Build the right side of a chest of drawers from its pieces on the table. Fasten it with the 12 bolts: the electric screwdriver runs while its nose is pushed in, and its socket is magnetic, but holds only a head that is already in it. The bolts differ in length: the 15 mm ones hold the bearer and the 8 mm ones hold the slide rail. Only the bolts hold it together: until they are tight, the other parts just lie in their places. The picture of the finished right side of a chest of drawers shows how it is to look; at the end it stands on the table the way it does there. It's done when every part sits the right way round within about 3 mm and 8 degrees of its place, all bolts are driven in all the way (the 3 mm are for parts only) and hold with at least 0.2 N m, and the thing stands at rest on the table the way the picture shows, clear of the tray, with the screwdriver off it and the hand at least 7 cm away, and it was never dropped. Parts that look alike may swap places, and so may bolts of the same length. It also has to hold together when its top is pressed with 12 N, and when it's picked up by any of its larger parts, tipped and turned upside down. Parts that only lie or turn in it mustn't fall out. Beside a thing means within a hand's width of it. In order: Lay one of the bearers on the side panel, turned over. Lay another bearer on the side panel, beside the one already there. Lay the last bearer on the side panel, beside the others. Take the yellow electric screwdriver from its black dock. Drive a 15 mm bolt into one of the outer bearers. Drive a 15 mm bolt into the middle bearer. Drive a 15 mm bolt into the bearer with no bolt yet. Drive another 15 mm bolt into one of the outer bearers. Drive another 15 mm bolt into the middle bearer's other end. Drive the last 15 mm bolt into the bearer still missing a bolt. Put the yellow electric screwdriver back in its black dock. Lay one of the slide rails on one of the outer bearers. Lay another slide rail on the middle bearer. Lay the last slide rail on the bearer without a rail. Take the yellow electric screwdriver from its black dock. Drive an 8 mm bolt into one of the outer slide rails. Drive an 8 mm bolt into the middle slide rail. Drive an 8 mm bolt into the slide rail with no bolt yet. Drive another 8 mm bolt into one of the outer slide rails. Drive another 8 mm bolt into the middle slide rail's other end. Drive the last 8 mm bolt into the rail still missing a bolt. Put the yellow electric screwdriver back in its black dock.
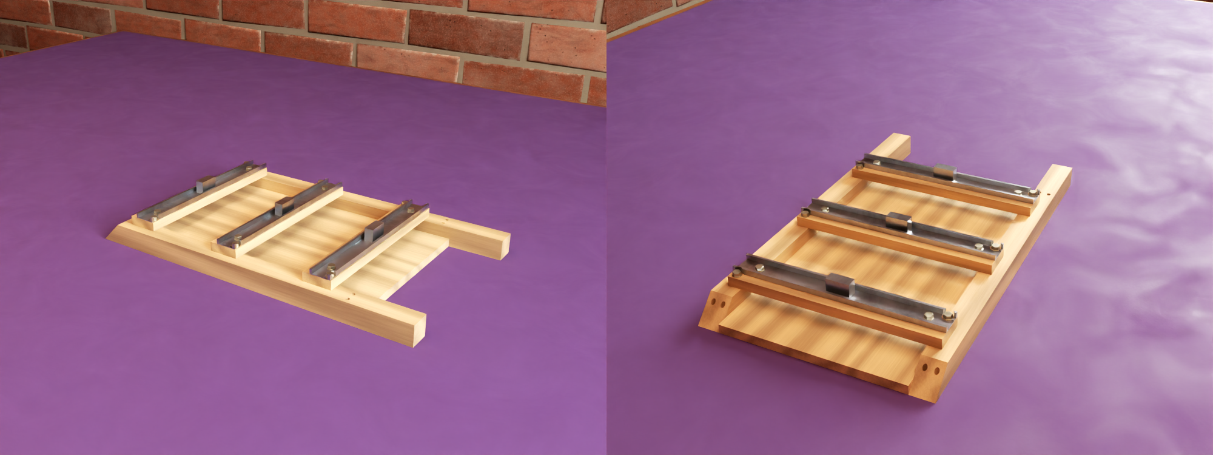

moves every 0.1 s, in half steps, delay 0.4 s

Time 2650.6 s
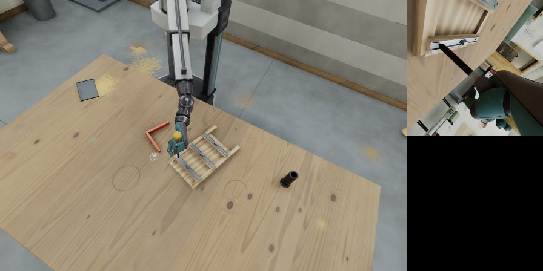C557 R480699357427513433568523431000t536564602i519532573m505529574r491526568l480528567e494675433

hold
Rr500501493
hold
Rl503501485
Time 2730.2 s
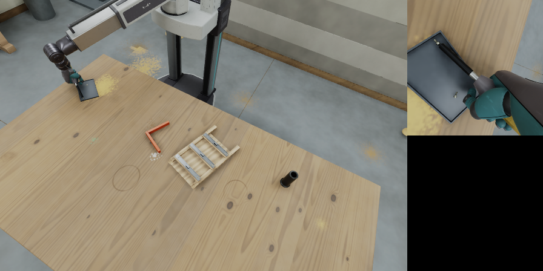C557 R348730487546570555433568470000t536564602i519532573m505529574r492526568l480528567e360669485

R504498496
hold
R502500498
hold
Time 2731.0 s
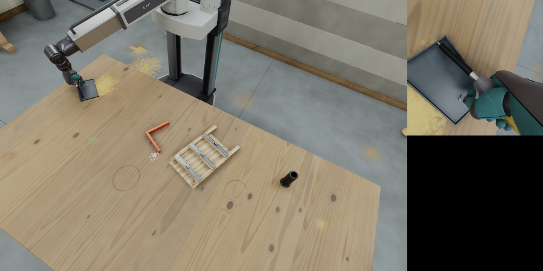C557 R349730485546570555433568470000t536564602i519532573m505529574r491526568l480528567e361669484

R500498500
hold
hold
hold
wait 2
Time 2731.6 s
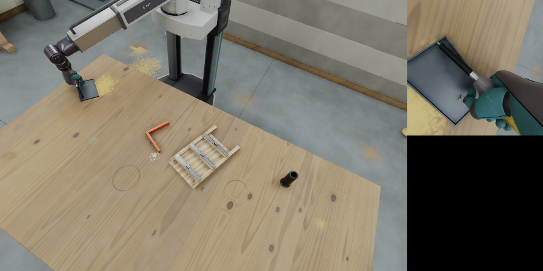C557 R349730485546570555433568470000t536564602i519532573m505529574r492526568l480528567e361669484

R500500498
hold
R502500496r500501493
hold
R502498496
R500498496
hold
R500498496r499500492
hold
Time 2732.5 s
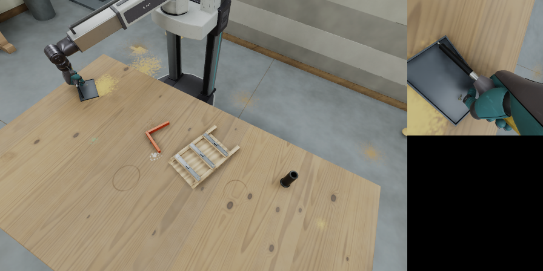C557 R349730485547570554433568470000t536564602i519532574m505529574r492526568l480528567e361669484

R500498498
R500498498
R502496496
Rt498503499
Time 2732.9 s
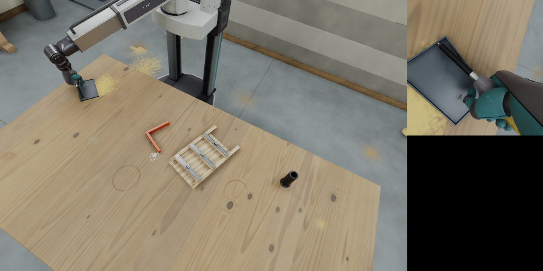C557 R349729485547570555433568470000t536564602i519532574m505529574r491526568l480528567e361669484

Rt498502499r500501493
R500498498
Rr501501493
Rt499501500
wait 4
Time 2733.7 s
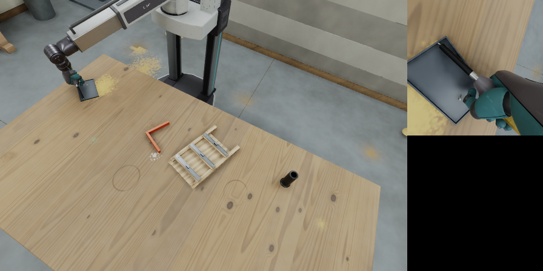C557 R349729485546569555433568470000t536564603i519532574m505529574r492526568l480528567e361669484

hold
R498486500
R494470504r500500492
R494454506
R496446504
R500444500
R500446498
R500462498
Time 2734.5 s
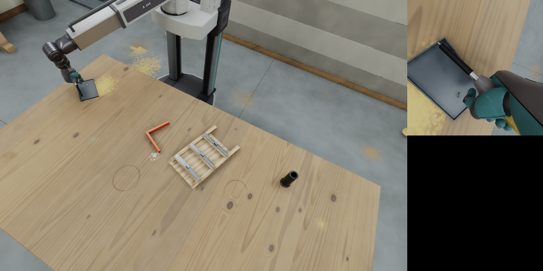C557 R349724485546570555433568470000t536564603i519532574m505529574r492526568l480528567e361664485

hold
hold
hold
hold
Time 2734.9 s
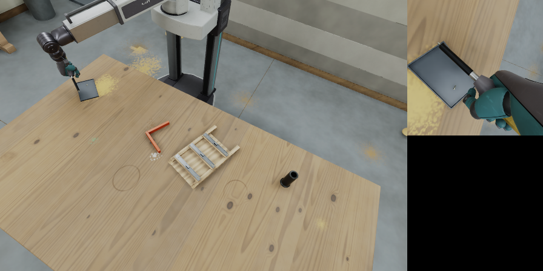C557 R349713485546570555433568470000t536564603i519532574m505529574r492526568l480528567e361655485

hold
hold
Ri501498492
hold
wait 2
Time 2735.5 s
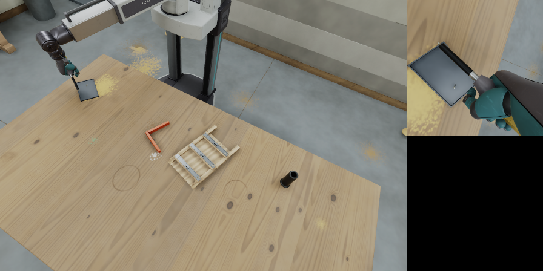C557 R349713485546569555433568470000t536564603i519531573m505529574r492526568l480528567e361655485

hold
hold
Rr499501493
hold
hold
Ri500499493
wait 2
Rt498502499r500501492
hold
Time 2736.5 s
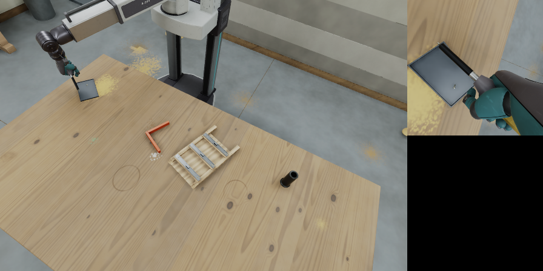C557 R349713485546569555433568470000t536564603i519531574m505529574r491526568l480528567e361655485

Ri501499493
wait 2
Rr501501492
hold
Rt498503498
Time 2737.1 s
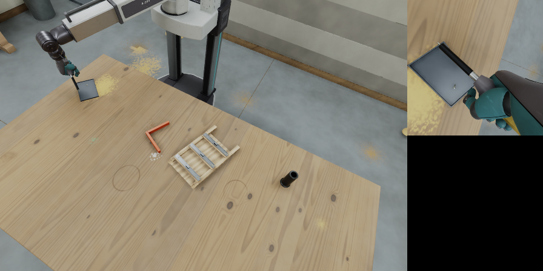C557 R349713485546569555433568470000t536564603i519531574m505529574r491526568l480528567e361655485

Rt498502499
Rt499502499
Ri501500493
hold
Rr500500492
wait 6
Rr499501493
Ri502499493
hold
hold
hold
hold
Ri501499492r500500492l503501484
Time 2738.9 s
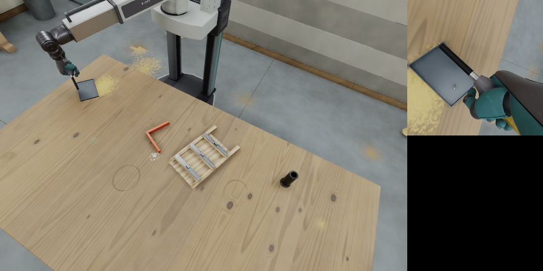C557 R349713485546569555433568470000t536564602i520532574m505529574r491526568l480528567e361655485

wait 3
Ri500499493
hold
Rl502500485
hold
Rr501501493
hold
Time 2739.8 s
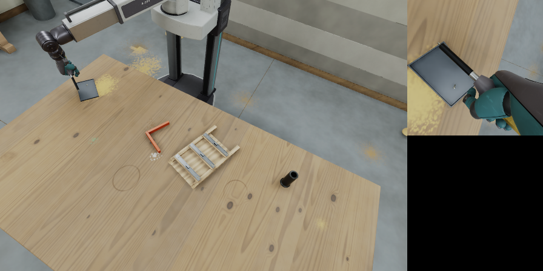C557 R349713485546569555433568470000t536564602i519532574m505529574r491526568l480528567e361655485

hold
hold
hold
hold
Rl503501485
Rr500500492
hold
hold
Rr499501493
Ri501498492
hold
Rl502501485
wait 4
Ri501499493r500500492
hold
hold
hold
Rr501501493
hold
hold
hold
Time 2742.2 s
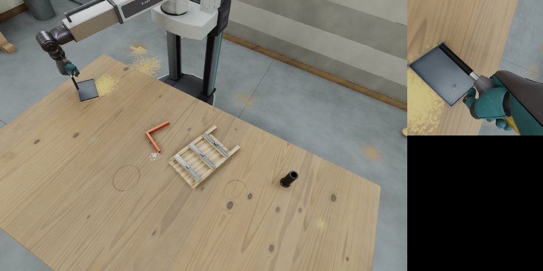C557 R349713485546569555433568470000t536564602i519531573m505529574r492526568l480528567e361655485

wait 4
Rr500500492
R498498500
R494494500
R490492503498498502500
R488506507
R488528507r499501493
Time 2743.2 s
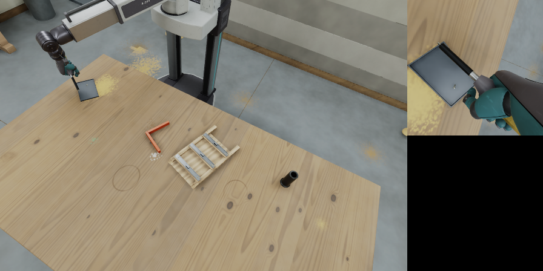C557 R349713486546569555433568470000t536564602i519531573m505529574r492526568l480528567e361655485

R490544507
R494548504
R496546502
R498540498
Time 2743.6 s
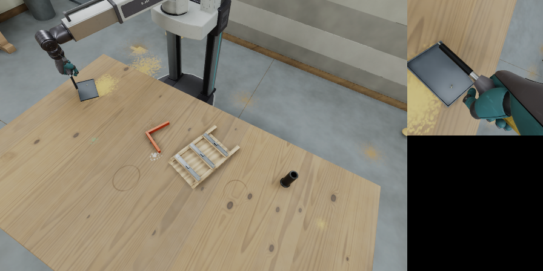C557 R346715487545570555433568469000t536564602i519531573m505529574r492526568l480528567e359657486

R500526498
R500508498r500501492
Ri501500493
hold
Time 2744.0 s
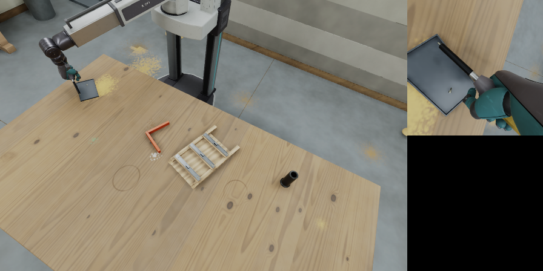C557 R345725487546570555433568469000t536564602i519531574m505529574r491526568l480528567e358666486

hold
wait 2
Rr501501492
Ri500499493
hold
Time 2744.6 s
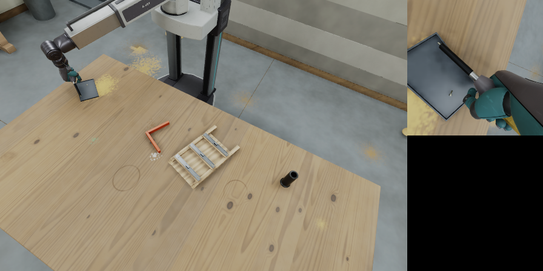C557 R346727487545570555433568469000t536564602i519532574m505529574r492526568l480528567e358667486

hold
hold
hold
hold
Ri501499493r500500492
hold
hold
hold
hold
Rr499500493
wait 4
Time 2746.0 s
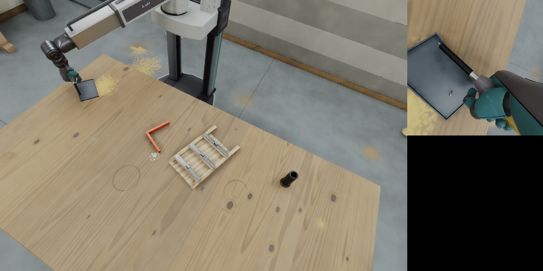C557 R346727487545570555433568469000t536564602i519532574m505529574r491526568l480528567e358667486

hold
Rr500501493
hold
Ri501498493
hold
Rr501501492
hold
hold
Rl503501486
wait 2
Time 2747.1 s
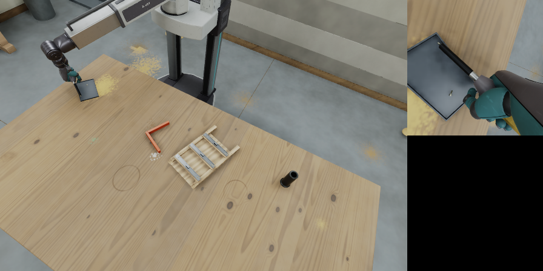C557 R346727487545570555433568469000t536564602i519531574m505529574r492526568l480528567e358667486

hold
Rr500501492
Ri501499492
hold
Rl502501486
Rr499500492
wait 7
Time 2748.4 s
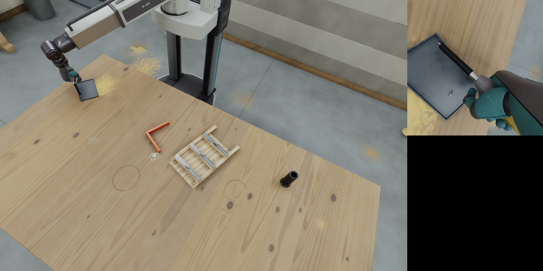C557 R346727487545570555433568469000t536564602i519531574m505529574r491526568l480528567e358667486

Rr500501492
hold
hold
hold
Rr501501492
hold
hold
Ri501500493
hold
hold
Rr500501492
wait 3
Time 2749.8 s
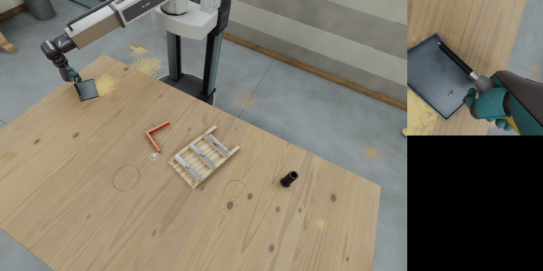C557 R346727487545570555433568469000t536564602i519532574m505529574r492526568l480528567e358667486

hold
Rr499501492
hold
Ri501499492
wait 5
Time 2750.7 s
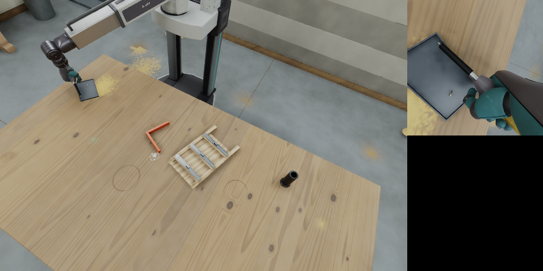C557 R346727487545570555433568469000t536564602i519532573m505529574r491526568l480528567e358667486

Rr500500492
hold
hold
hold
hold
hold
Ri500498493
Rr501501492
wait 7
Rr500500492
Ri501499493
hold
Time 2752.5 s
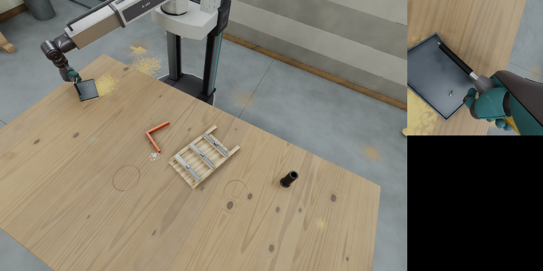C557 R346727487545570555433568469000t536564602i519531574m505529574r492526568l480528567e358667486

hold
hold
hold
Rr499501493
hold
Rl502501486
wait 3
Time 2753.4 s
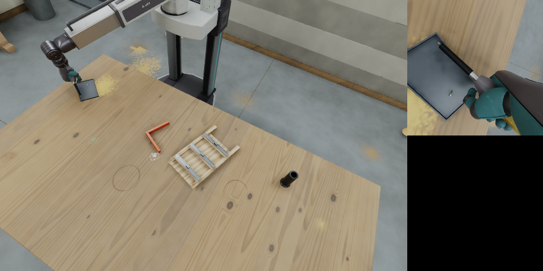C557 R346727487545570555433568469000t536564602i519531574m505529574r491526568l480528567e358667486

Rr500501492
hold
hold
hold
Ri501500492
Rr501501492
hold
hold
hold
Ri501499493
Rr500500492
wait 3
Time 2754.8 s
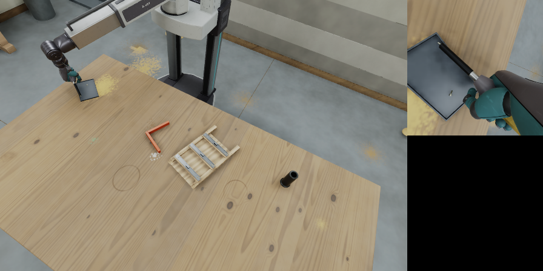C557 R346727487545570555433568469000t536564602i519532573m505529574r492526568l480528567e358667486

hold
Rl502501485
hold
hold
hold
Rr499500492
hold
hold
hold
Rr500501492
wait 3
Rl503501485
hold
hold
Rr500501492
hold
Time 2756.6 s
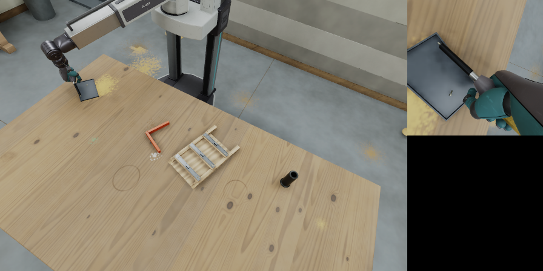C557 R346727487545570555433568469000t536564602i519531574m505529574r492526568l480528567e358667486

Rl502501485
hold
Ri501498493
hold
hold
hold
Rr501501492
hold
Ri501499493
hold
hold
Rr500501492
hold
hold
hold
hold
hold
hold
Rr499500492
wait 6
Ri501500492r500501492
hold
hold
hold
hold
Rr501501492
hold
hold
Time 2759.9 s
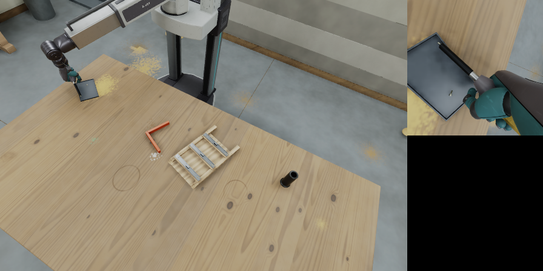C557 R346727487545570555433568469000t536564602i519532573m505529574r491526568l480528567e358667486

hold
hold
hold
Ri500499493r500501492
hold
hold
hold
Ri501499493
Rr499501492
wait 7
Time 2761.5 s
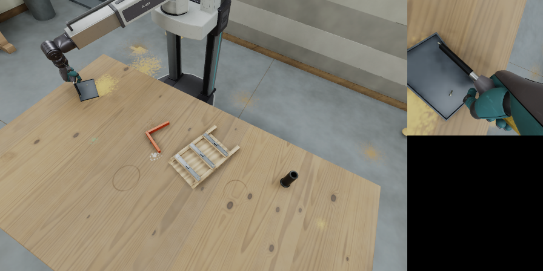C557 R346727487545570555433568469000t536564602i519531574m505529574r492526568l480528567e358667486

Rr500501492
hold
hold
Ri501498493
hold
hold
hold
Rr501500492
hold
Ri501499493
hold
hold
hold
Rr500501492
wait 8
Rr499501492
hold
hold
hold
hold
hold
